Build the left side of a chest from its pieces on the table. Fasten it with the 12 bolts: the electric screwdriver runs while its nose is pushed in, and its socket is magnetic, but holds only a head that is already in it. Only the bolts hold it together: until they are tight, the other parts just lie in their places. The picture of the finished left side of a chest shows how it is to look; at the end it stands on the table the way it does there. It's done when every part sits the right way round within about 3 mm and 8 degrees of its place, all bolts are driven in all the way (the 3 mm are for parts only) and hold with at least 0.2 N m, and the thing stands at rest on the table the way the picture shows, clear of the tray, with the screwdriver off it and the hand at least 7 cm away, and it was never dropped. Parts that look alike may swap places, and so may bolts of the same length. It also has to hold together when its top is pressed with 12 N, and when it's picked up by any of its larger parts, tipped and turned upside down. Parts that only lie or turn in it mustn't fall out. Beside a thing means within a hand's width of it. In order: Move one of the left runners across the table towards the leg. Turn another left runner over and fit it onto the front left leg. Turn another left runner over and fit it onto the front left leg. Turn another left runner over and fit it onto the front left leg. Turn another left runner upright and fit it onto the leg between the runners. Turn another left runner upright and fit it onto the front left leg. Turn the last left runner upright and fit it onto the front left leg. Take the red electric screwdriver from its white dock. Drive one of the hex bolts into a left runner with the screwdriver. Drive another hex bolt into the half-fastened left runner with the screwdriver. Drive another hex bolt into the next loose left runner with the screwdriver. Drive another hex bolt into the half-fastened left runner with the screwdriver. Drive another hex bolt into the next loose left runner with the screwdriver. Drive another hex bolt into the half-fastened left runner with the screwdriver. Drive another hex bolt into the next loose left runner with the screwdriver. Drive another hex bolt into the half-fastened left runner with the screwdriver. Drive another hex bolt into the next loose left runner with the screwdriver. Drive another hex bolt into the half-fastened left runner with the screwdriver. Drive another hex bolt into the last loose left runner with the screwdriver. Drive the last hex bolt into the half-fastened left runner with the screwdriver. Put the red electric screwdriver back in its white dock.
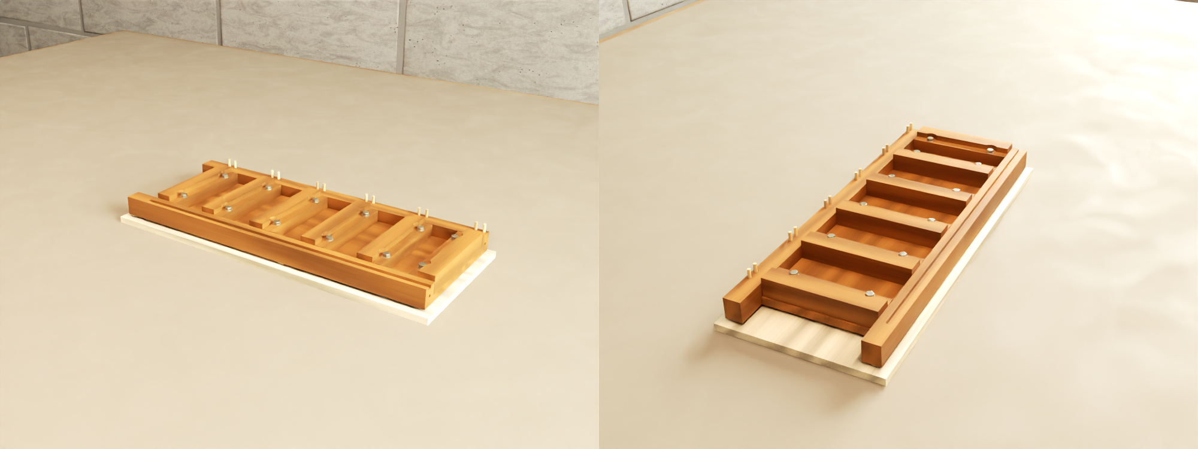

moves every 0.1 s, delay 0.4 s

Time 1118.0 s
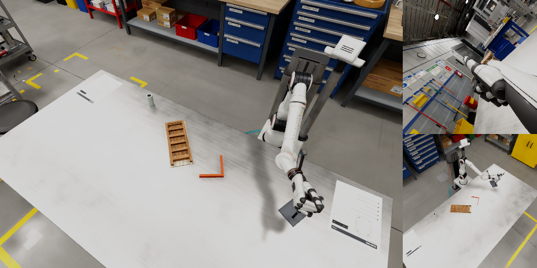C551 R632714328574493433433491426000t592636614i531554586m507551576r483552568l460554586e628682484

hold
R499498501
R499496501
R499495501
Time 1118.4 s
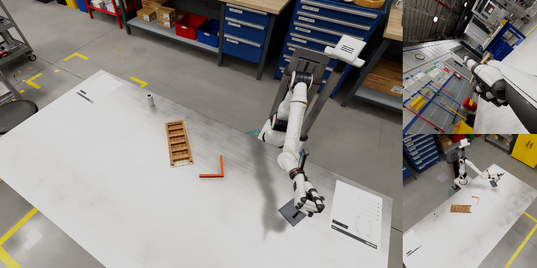C551 R632714327572493431431491428000t592636614i531554586m507551576r483552568l460554586e628682485

R500493501
R501492501
R501490501
R500489501
R499491501
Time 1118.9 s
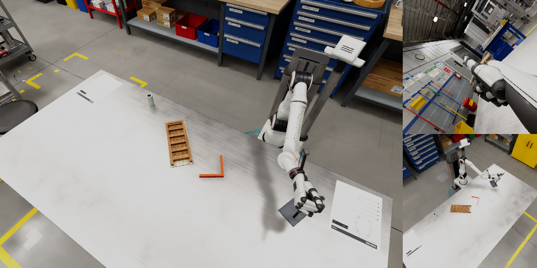C551 R632713327572493431431491428000t592636614i531554586m507551576r483552568l460554586e628682485

R499495502
hold
hold
hold
